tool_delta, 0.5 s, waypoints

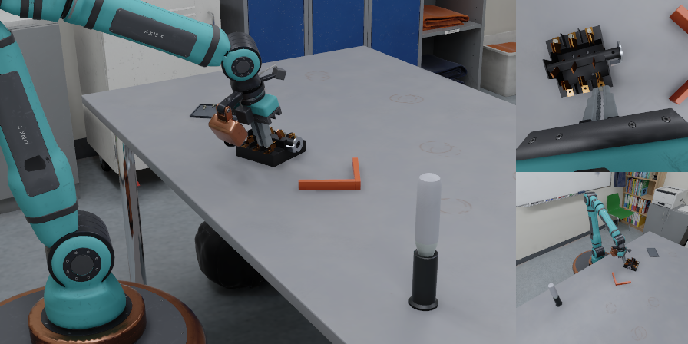R -9 701 1805, 21 95 25, 76 1 -65, 7. Base. Camera 764, -1 40 92, 100 3 0

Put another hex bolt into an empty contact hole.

R500500504501501499497
